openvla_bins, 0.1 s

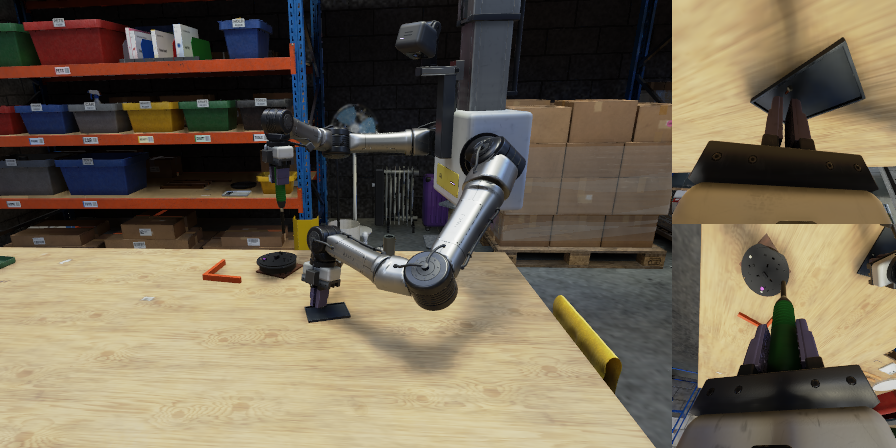R -172 -135 1293, 0 95 30, 56 25 -79, 30. L -47 211 1153, -10 98 15, 78 17 -60, 8. Base. Camera 583, -3 -95 -31

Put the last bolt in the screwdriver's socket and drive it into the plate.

128 128 128 128 128 128 1 129 130 129 128 128 128 24 128 128 128
